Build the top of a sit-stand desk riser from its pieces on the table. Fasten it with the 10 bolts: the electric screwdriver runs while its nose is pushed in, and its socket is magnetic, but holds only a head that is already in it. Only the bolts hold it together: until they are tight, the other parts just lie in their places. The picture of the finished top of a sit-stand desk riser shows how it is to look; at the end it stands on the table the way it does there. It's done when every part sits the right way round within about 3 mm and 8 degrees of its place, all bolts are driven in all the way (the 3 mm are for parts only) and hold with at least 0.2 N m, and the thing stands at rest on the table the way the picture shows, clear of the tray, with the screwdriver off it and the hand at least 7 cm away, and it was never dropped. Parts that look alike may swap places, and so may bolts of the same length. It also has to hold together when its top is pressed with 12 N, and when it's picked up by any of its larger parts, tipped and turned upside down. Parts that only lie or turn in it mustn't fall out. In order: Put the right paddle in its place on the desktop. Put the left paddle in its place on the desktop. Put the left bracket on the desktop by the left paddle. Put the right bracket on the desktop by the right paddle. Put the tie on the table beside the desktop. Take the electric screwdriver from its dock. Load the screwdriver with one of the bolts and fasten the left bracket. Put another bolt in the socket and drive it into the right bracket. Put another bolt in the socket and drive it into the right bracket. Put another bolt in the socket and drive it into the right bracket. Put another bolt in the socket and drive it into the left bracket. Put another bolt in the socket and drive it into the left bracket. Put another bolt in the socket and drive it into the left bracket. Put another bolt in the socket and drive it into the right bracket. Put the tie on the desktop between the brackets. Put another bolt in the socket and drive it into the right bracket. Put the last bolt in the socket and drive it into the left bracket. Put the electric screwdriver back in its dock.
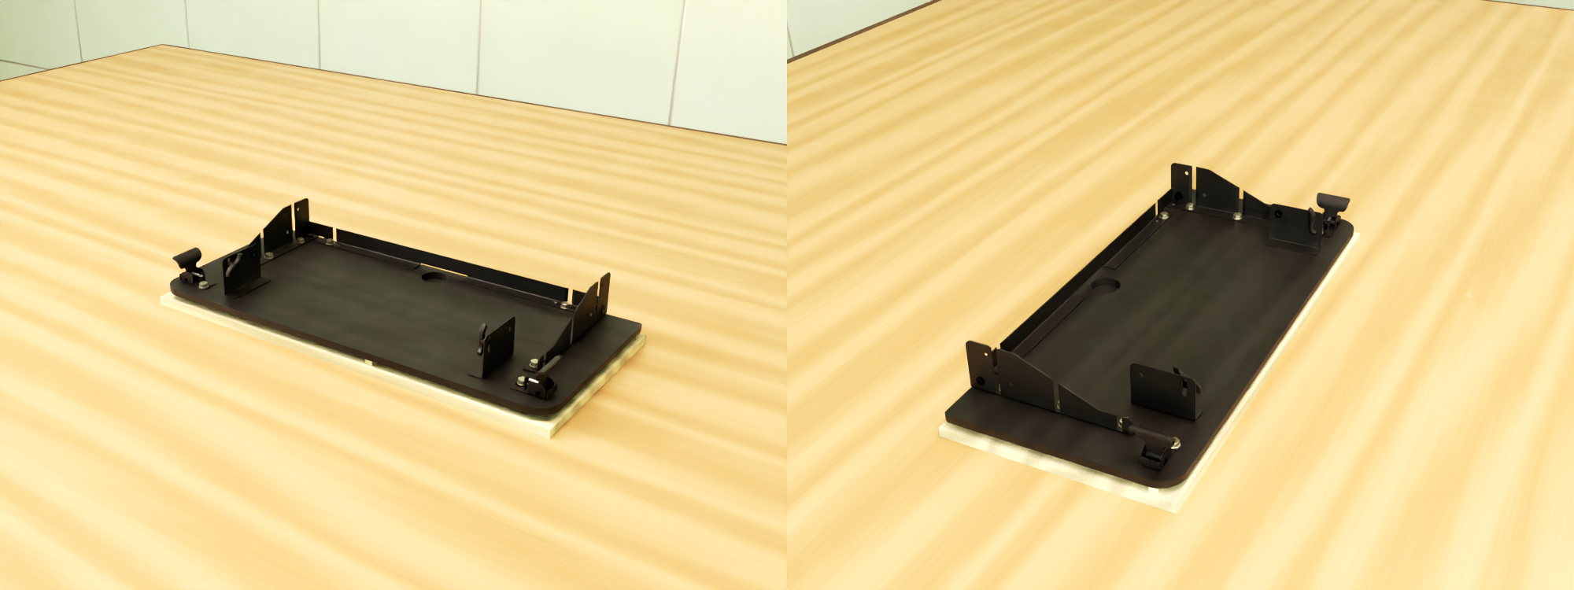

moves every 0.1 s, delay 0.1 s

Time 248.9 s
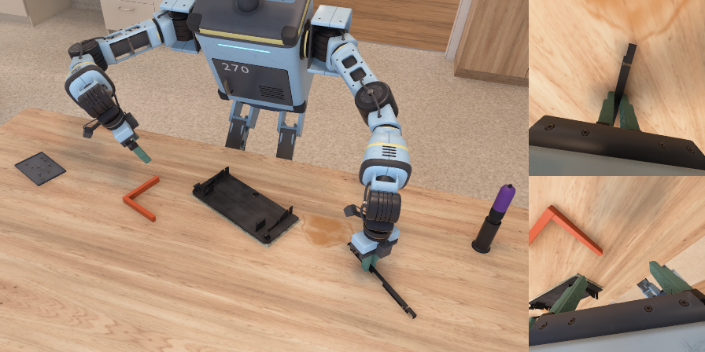C540 R412709526537590523452497588110e363665585 L571736439501600501587499548011e577659513

L490481508500511503500
L482481515500521506500
L475482520500528507500
L472484522499530508500
L472486522498531509500e519488509
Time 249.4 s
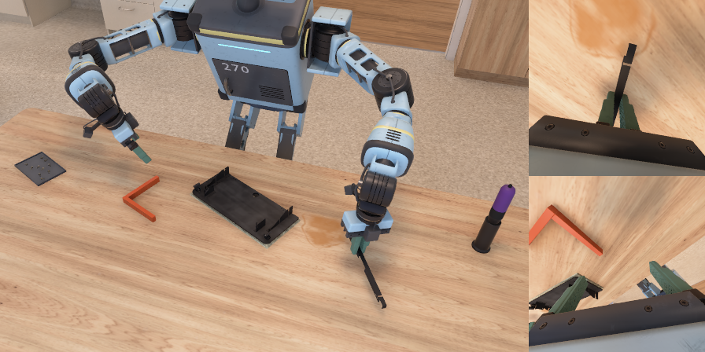C540 R412709526537590523452497588110e363665585 L562726446493600501598507516011e587651516

L473487522497531509500
L473487522497530509500
L472487523496530509500
L472488522495530509500
L473489522494529509500
